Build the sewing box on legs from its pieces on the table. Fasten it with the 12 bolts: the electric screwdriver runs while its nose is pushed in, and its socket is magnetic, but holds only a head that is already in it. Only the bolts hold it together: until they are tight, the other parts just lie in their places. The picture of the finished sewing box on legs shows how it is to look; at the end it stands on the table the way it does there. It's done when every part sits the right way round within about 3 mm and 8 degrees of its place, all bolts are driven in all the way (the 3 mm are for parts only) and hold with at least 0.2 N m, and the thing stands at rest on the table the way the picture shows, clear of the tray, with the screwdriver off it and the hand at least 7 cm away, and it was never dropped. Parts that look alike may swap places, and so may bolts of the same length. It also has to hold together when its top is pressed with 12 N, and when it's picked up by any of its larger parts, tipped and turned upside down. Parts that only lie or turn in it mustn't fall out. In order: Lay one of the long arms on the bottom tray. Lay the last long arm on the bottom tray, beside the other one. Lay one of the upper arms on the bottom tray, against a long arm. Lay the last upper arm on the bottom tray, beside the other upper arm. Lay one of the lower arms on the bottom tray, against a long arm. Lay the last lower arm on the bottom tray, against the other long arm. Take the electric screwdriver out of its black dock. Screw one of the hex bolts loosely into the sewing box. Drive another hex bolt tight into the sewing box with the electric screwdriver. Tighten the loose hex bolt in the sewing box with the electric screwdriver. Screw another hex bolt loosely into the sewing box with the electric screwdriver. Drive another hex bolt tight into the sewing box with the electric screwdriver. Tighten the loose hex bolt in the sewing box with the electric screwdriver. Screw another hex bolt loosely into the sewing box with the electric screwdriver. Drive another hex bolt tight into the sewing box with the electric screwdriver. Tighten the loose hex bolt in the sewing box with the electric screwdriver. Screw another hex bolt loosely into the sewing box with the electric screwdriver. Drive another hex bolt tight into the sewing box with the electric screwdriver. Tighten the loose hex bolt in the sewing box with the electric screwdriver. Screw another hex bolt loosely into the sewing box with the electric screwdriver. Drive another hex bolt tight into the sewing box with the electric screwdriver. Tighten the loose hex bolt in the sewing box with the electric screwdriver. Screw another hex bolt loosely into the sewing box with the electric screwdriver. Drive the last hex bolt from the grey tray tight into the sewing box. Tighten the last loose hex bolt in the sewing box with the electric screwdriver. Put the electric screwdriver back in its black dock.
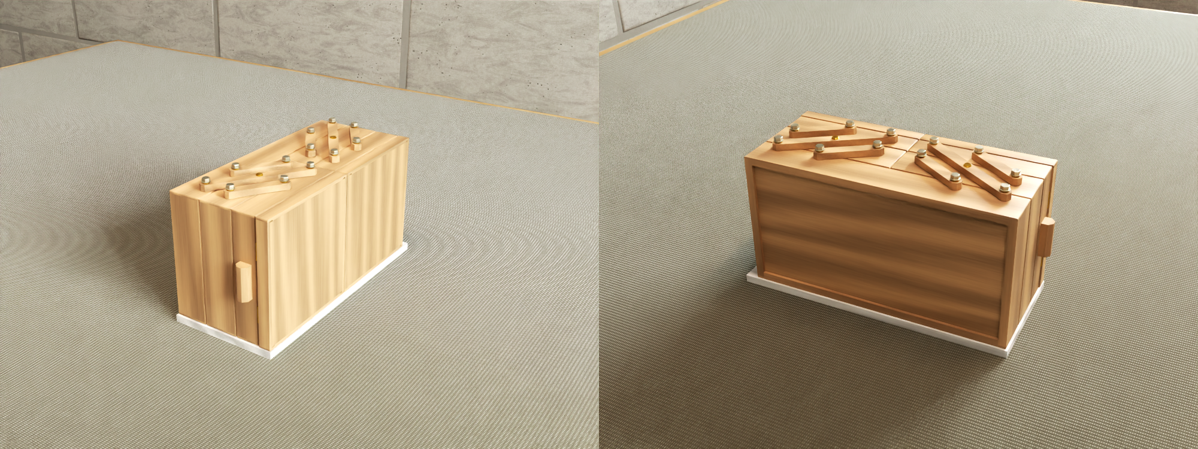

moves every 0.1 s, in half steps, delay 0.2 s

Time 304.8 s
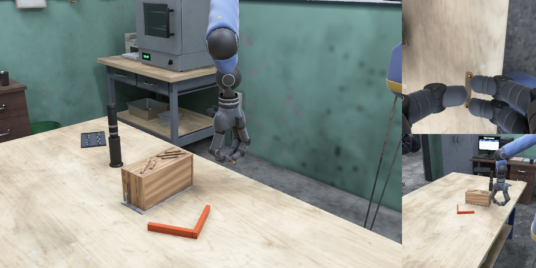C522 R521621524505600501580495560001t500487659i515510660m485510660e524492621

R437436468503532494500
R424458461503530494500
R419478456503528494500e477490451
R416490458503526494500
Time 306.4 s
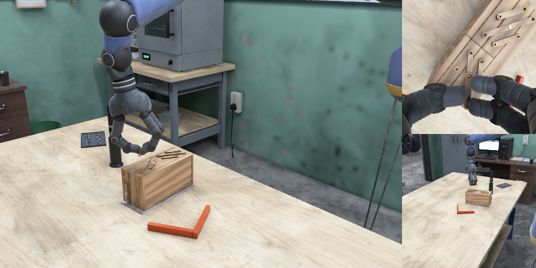C522 R457610492520598497597480489001t500487659i515510660m485510660e508487570

hold
hold
hold
Rm500498499
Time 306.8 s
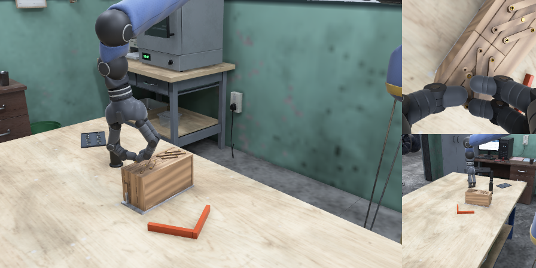C522 R456613492519598498597481488001t500487659i515510660m485510660e508488570

hold
hold
Ri500497498
hold
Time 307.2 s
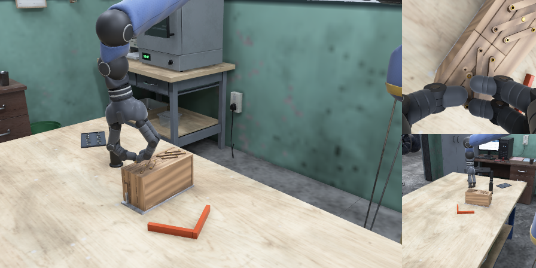C522 R456613492519598498597481488001t500487659i515510661m485510660e508488570

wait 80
Rt500505497
R502498500
R502508500
R502516498
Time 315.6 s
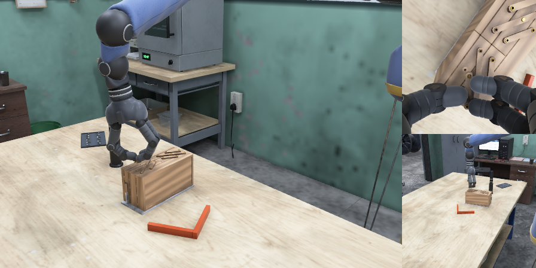C522 R456614492519598498597481488001t500487659i515510660m485510660e508488570

R502518498
R502514500
hold
hold
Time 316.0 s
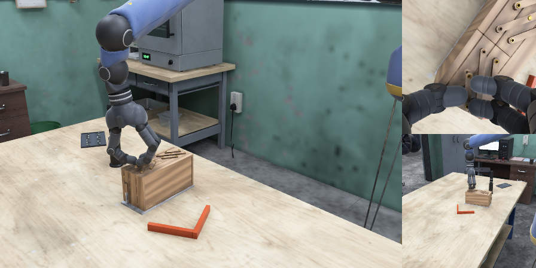C522 R456617492519598498597481488001t500487659i515510660m485510660e508490569

hold
hold
hold
hold
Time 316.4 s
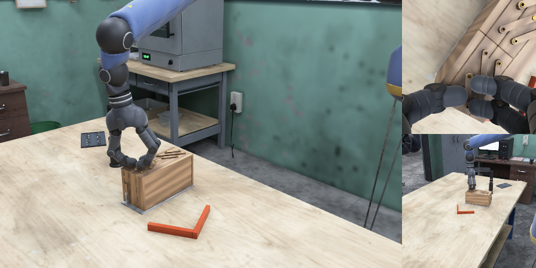C522 R456618492519598498597481488001t500487659i515510660m485510660e508490569

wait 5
Rm500498500
hold
Rt500504497
hold
Rm500497499
hold
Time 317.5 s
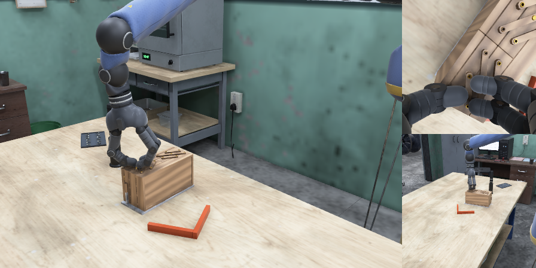C522 R456618492519598498597481488001t500487658i515511661m485511661e508490569

hold
hold
Rm500497498
R504498499
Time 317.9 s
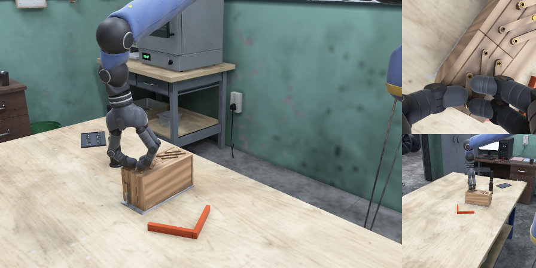C522 R456618492519598498597481488001t500487658i515511661m485510661e508490569

R504500499
R504500501
R502500500t500504498
R502500500
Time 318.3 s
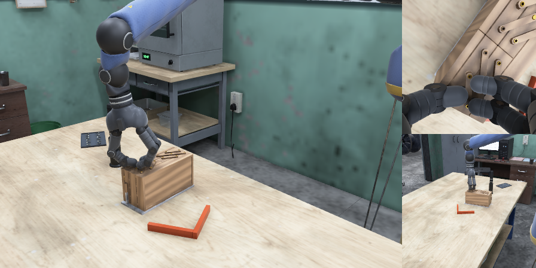C522 R456619492519598498597481488001t500487658i515511660m485510661e508491569

R504500501
R504502501
R502496500
hold
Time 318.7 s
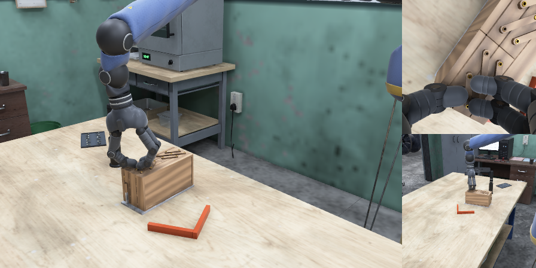C522 R456619492519598498597481488001t500487658i515511661m485511661e508491569

hold
R504496499
hold
hold
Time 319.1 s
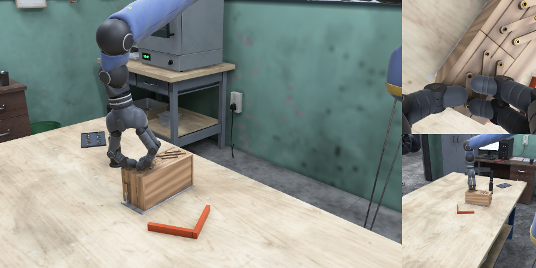C522 R456619492519598498597481488001t500487658i515511661m485511661e508491569

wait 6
Rt500503498
Rt500501499i500499499m500499499
Rt500499500i500501500m500501500
Rt500498500i500502500m500502500
Rt500497500i500503500m500503500
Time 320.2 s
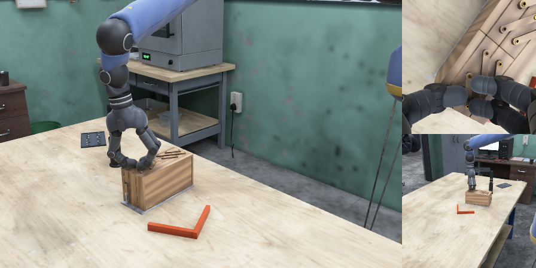C522 R456619492519598498597481488001t500487658i515511660m485511661e508491569

Rt500499500m500503500
hold
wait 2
Rm500500499
hold
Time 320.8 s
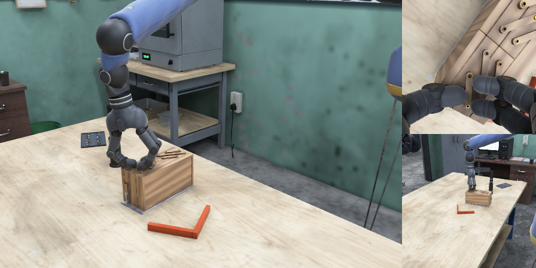C522 R456619492519598498597481488006t500485658i515513660m485514660e508491569

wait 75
R504490501
R504478501
R502460498
R502438498
R502418498
R504402499e504454501
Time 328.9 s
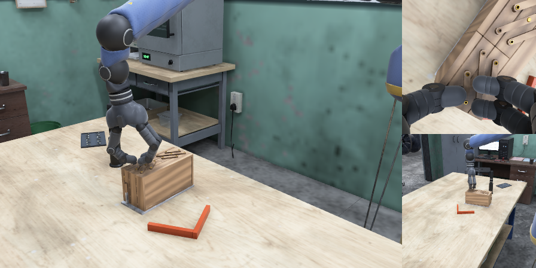C522 R456613492519598498597481488006t500485658i515513660m485514660e508487571

R502394498e508430491
R502392498e508426487
R503394496e512424482
R502398498e512430482
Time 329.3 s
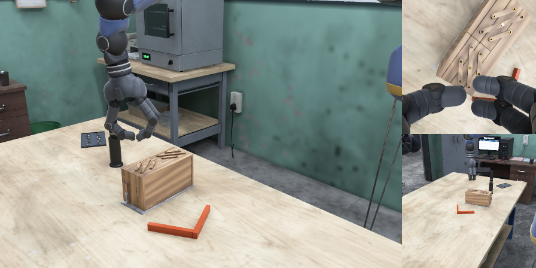C522 R456593492518598497598482488006t500485658i515514660m485514660e511473573

R502410500e512444482
R502430500e510452479
R502456498e506464479
R502478498
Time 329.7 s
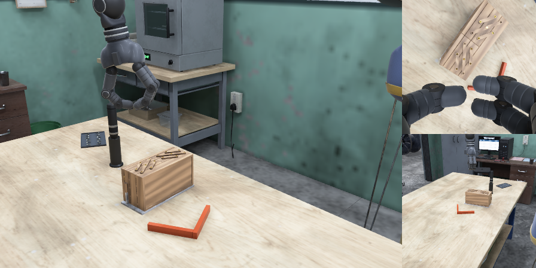C522 R456572492518598497597481488006t500485658i515514660m485514660e514458572

hold
R504500501
hold
hold
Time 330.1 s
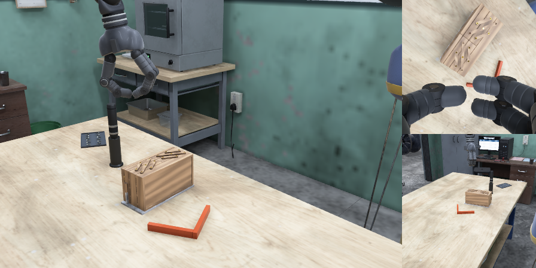C522 R456569492519598498597481488006t500485658i515514660m485514660e514456571

hold
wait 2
B501497499
B503492498
B504488498
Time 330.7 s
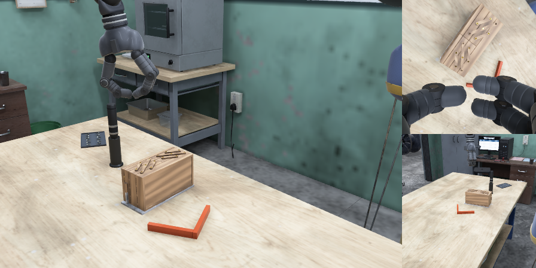C522 R456569492519598498597481488006t500485658i515514660m485514660e514456572

B506484497
B507480496
B508476495
B510472494
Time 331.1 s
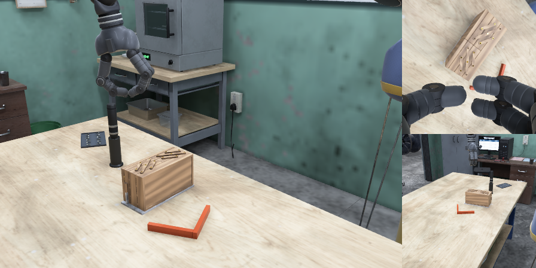C522 R451569498519598498597481487006t500485658i515514660m485514660e508456578

B512469494
B512466493
B513462492
B514459492
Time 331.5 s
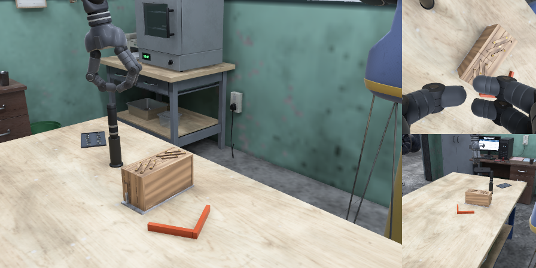C522 R438569512519598497597481485006t500485658i515514660m485514660e498456590

B515457491
B516455491
B517454491
B517452490
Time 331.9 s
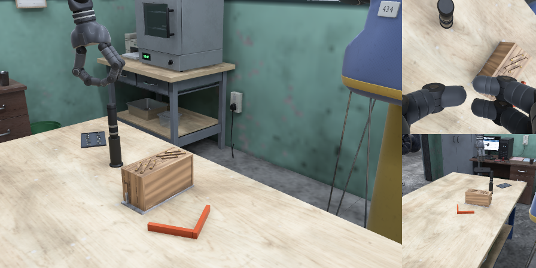C522 R424569528519598497597481483006t500485658i515514660m485514660e485456607

B517451490
B517451490
B517451490
B517451490
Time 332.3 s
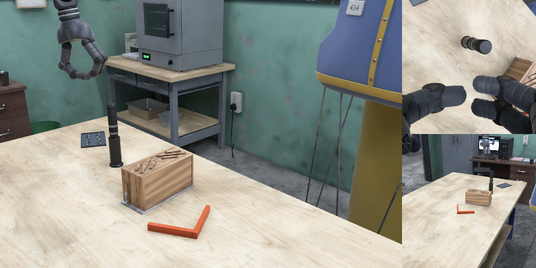C522 R407569549519598496596481480006t500485658i515514660m485514660e470456626

B517451490
B517452490
B516454491
B515456491
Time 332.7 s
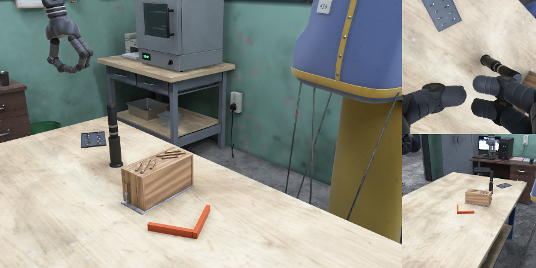C522 R388569574518598495595481477006t500485658i515514660m485514660e455456646

B515459491
B514461492
B513463493
B512467493
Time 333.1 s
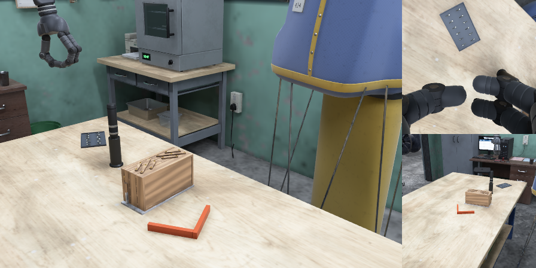C522 R376569591518598495595481474006t500485658i515514660m485514660e443455664

B511471494
B509474495
B508477495
B506482496
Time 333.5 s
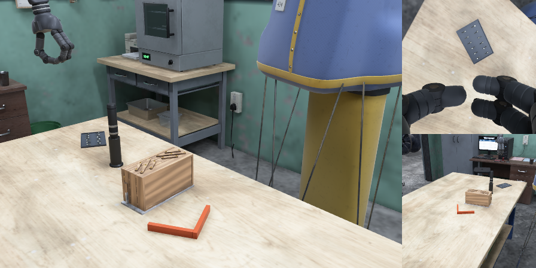C522 R364569608518598495594481472006t500485658i515514660m485514660e434455677

B505486497
B504490498
B502495499
hold
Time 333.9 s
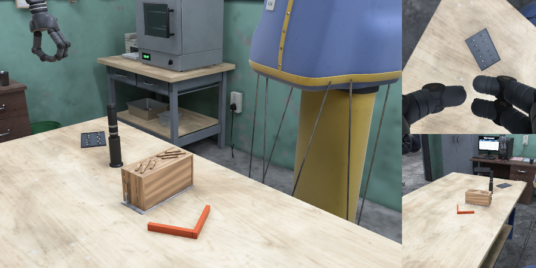C522 R360569615518598494594481472006t500485658i515514660m485514660e430455683

hold
hold
hold
hold
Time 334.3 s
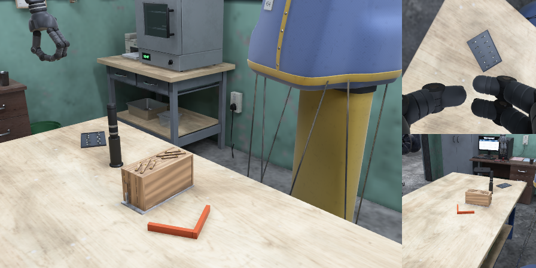C522 R360568615518598495594481471006t500485658i515514660m485514660e430455684

hold
hold
hold
hold
